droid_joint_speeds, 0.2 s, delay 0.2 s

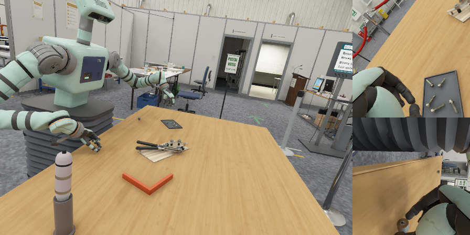R joints -23 45 0 135 94 -61 -91, 292 -231 14, 64 16 -75, -24 97 0, 14, tips 13 21 104, 13 58 106, 5 37 62. L joints 19 57 -5 124 78 -92 51, 463 300 113, 0 0 -100, -97 25 0, 0, tips 15 -32 90, 15 -47 91, 6 -37 62. Torso joints 205. Base. Camera 739 -945 449, -16 94 -30, 97 21 14

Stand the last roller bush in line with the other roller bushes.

[0.00, 0.00, -0.01, 0.01, -0.02, 0.00, 0.01, 0.83, 0.000, 0.000, 0.000, 0.000, 0.000, 0.000, 0.000, 0.000, 0.000, 0.00, 0.00, 0.00, 0.01, 0.00, 0.00, 0.00, 1.00, 0.000, 0.000, 0.000, 0.000, 0.000, 0.000, 0.000, 0.000, 0.000, 0.000, 0.000, 0.000, 0.00]
